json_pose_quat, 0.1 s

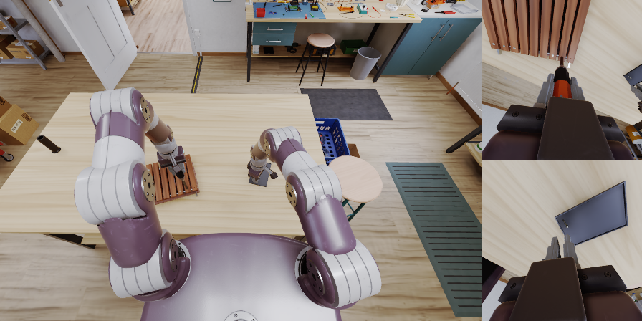R 499 -63 827, -1 0 -100, 87 -49 0, 12. L 450 277 980, -1 0 -100, 33 -94 0, 31. Base. Camera 15 3 1720, 55 1 -83, 2 -100 0
{"right": {"position": [0.499, -0.063, 0.827], "rotation": [0.001, -0.863, -0.505, 0.004], "gripper": 0.012}, "left": {"position": [0.450, 0.277, 0.980], "rotation": [0.001, -0.986, -0.169, 0.004], "gripper": 0.031}, "base": [0.000, 0.000, 0.000]}

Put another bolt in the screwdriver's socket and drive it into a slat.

{"left": {"position": [0.450, 0.277, 0.979], "rotation": [0.002, -0.986, -0.169, 0.005], "gripper": 0.000}}
